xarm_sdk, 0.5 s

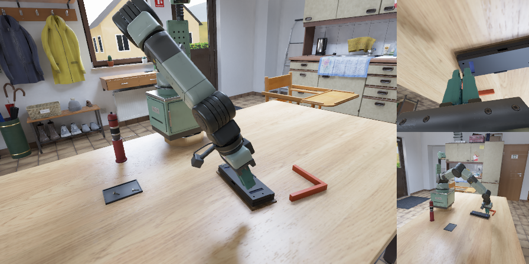R 543 -122 848, 11 39 -92, -97 25 -1, 8. Camera 888 -490 1195, -78 50 -37, 56 82 -6
arm.set_servo_cartesian([543.0, -121.8, 848.3, -179.7, 23.8, -104.5])
arm.set_gripper_position(74)

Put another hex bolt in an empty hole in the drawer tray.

arm.set_servo_cartesian([544.6, -113.8, 823.8, -179.8, 25.5, -102.5])
arm.set_gripper_position(2)
